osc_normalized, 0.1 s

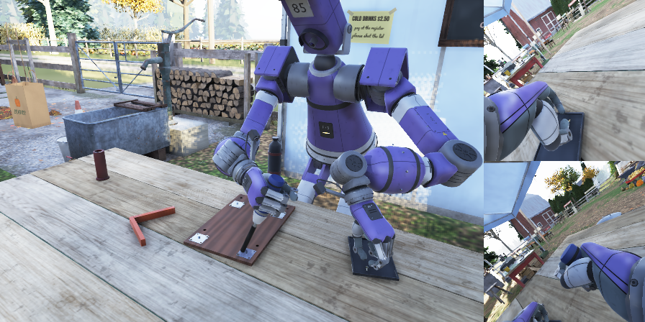R 603 165 163, -29 89 -34, 95 31 1, 0, tips 35 64 102, 20 38 68, 6 36 68, -9 33 62. L 517 305 19, 4 7 -100, -55 -83 -8, 4, tips 17 -33 106, 18 -61 108, 6 -43 74, -10 -40 66. Base. Camera 1186 430 498, -77 -54 -35, -58 82 0

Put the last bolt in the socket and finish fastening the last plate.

[0.000, 0.000, 0.000, 0.000, 0.000, 0.000, 1.00, 0.000, 0.000, 0.000, 0.000, 0.000, 0.000, 0.000, 0.000, 0.000, 0.000, 0.000, 0.000, 0.001, 0.000, -0.030, 0.019, -0.001, -0.013, 0.91, 0.000, 0.000, 0.000, 0.000, 0.000, 0.000, 0.000, 0.000, 0.000, 0.000, 0.000, 0.000, 0.000, 0.000, 0.000]
